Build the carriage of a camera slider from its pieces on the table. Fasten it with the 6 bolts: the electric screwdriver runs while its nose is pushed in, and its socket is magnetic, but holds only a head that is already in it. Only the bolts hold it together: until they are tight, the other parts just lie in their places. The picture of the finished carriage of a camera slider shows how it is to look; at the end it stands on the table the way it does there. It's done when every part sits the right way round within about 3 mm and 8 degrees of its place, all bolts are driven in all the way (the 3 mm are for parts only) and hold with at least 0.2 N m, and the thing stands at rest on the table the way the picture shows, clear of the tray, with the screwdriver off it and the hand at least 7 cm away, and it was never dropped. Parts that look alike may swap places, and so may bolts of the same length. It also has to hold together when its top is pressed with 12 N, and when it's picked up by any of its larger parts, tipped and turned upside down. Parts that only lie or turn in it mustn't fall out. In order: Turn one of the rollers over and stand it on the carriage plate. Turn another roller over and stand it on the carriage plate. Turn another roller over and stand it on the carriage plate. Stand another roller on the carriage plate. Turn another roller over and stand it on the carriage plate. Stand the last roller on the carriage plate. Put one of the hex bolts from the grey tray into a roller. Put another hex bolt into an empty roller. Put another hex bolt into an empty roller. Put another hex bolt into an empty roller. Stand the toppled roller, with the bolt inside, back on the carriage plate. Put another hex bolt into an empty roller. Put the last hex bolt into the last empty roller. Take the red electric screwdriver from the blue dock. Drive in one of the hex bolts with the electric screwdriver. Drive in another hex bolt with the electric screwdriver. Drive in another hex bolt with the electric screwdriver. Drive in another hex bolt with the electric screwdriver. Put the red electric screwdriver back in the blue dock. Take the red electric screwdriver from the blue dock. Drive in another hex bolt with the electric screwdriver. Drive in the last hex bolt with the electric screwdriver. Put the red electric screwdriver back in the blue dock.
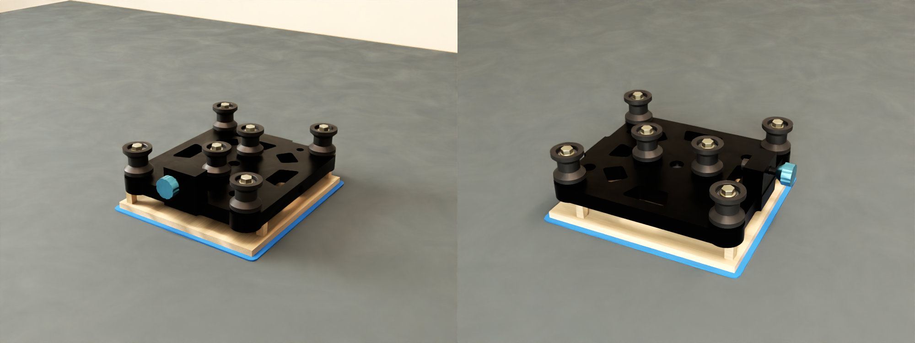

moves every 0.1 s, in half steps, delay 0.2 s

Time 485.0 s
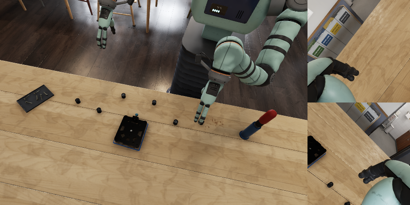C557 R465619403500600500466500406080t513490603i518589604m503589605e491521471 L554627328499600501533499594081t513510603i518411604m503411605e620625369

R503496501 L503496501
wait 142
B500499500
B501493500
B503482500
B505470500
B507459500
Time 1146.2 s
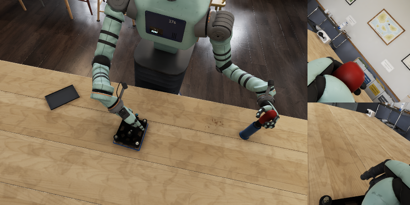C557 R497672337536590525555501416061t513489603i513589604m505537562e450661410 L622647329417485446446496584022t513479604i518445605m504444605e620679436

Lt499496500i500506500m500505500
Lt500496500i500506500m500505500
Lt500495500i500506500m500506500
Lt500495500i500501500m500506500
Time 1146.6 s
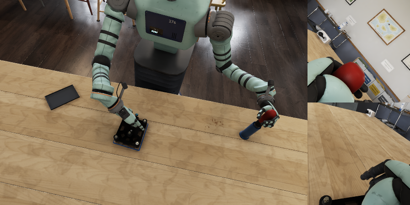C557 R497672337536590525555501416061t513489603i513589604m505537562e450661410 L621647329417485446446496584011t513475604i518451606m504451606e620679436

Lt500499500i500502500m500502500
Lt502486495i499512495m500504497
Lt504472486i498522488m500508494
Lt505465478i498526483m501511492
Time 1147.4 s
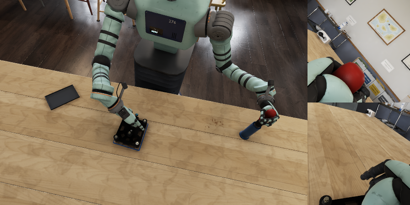C557 R497672337536590525555501416061t513489603i513589604m505537562e450661410 L621647329417485446446496584000t512460600i518460604m503461601e620679437

Lt506475485
Li497525484
hold
Lt506474484m500508495
hold
Li497526484
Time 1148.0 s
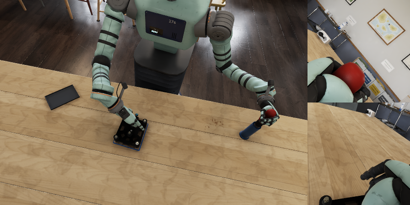C557 R497672337536590525555501416061t513489603i513589604m505537562e450661410 L621647329417485446446496584000t512461601i518460604m504461602e620679437

hold
Li497526483
hold
Li497527482
hold
hold
hold
hold
Lt506474485
hold
hold
hold
hold
hold
hold
Lt507474485i497527482
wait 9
Lt507475485
L498494502
Rt500501500i500499500 L498490502i497528481
Rt500506501i500494501 L498480504e503500492
Rt500512501i500489501 L498468504
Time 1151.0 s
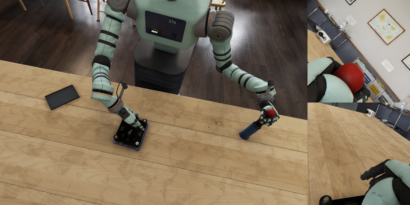C557 R497672337536590525555501416061t513489603i513589604m505537562e450662410 L621646329417485446446496584000t512462601i518460604m504463602e620679436

Rt500515501i500485501 L498456504498500498500
Rt500513500i500486500 L498446502
Rt500512500i500487500 L498442502t507475486
Rt500513500i500488500 L498442504
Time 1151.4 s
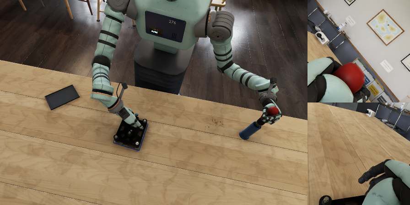C557 R497672337536590525555501416044t513501605i513577605m505537562e450662410 L621641329417485446446497584000t512462601i518460604m504463602e622678436

Rt500512500i500490500 L498440504i497528480
Rt500503500i500497500m500500499 L498440504
Rt501507499i501493499m500500497 L500442504e529478484
Rt501509498i501490498 L500444504
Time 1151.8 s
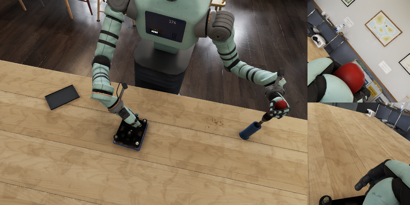C557 R497672337536590525555501416021t513516605i513562605m505537562e450662410 L621629329417486447446497584000t512462601i518460604m504463601e630673434

Rt501509498m500500497 L494446504
Rt500507499i500493499m500500497 L488448503500502500500
Rt499496502i499506502m500499500 L476458500500504500500
Rt499494502m500500502 L460472501500508500500
